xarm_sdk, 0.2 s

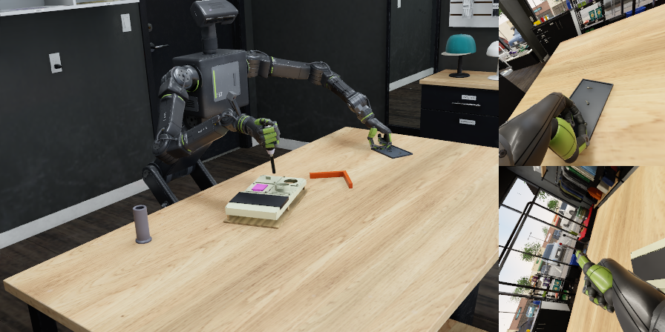R 662 -342 264, 86 50 12, 51 -80 -32, 0, tips 64 95 80, 22 31 67, 5 28 63, -11 27 62, -28 39 71. L 636 317 -2, 10 -24 -97, -92 -40 1, 0, tips 18 -38 106, 19 -51 107, 6 -44 69, -10 -40 61, -21 -40 55. Base. Camera 1712 -1724 731, -62 71 -32, 76 64 -6
right.set_servo_cartesian([662.4, -342.2, 264.3, -69.3, -70.3, -79.5])
right.set_gripper_position(0)
right.move_thumb(64.3, 95.5, 79.6)
right.move_index(21.9, 31.5, 66.5)
right.move_middle(5.0, 28.0, 63.1)
right.move_ring(-11.5, 26.9, 62.3)
right.move_little(-27.8, 39.4, 71.5)
left.set_servo_cartesian([635.9, 317.3, -2.0, 179.5, -15.1, -66.3])
left.set_gripper_position(0)
left.move_thumb(17.9, -37.8, 105.6)
left.move_index(19.2, -51.1, 107.3)
left.move_middle(6.5, -43.9, 68.8)
left.move_ring(-10.2, -40.2, 60.8)
left.move_little(-21.4, -39.8, 55.2)
base.move(0.0, 0.0, 0.0)

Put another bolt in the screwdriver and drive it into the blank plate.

right.set_servo_cartesian([662.6, -341.8, 264.8, -70.0, -70.3, -78.9])
right.move_thumb(64.0, 95.6, 79.5)
right.move_index(21.5, 34.8, 61.6)
right.move_middle(5.1, 32.9, 57.6)
right.move_ring(-11.6, 29.8, 57.3)
right.move_little(-27.9, 39.7, 69.9)
left.set_servo_cartesian([635.3, 317.0, 2.2, 179.3, -15.0, -66.3])
left.move_thumb(17.9, -38.8, 105.0)
left.move_index(19.6, -49.1, 106.5)
left.move_middle(6.4, -43.8, 67.3)
left.move_ring(-10.0, -40.8, 60.2)
left.move_little(-21.0, -40.2, 54.8)
base.move(-0.1, 0.0, 0.0)
